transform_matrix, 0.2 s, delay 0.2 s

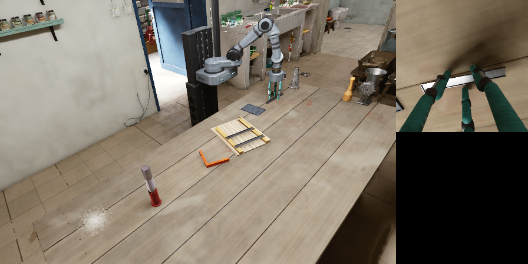R 445 237 774, 1 0 -100, -46 89 0, 54. Base. Camera 1295 -1214 1657, -64 51 -58, 67 73 -10
matrix: -0.890 -0.456 0.007 0.445 -0.456 0.890 0.004 0.237 -0.008 0.001 -1.000 0.774; gripper: 0.054
base: 0.000 0.000 0.000

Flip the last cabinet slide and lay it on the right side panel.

gripper: 0.026
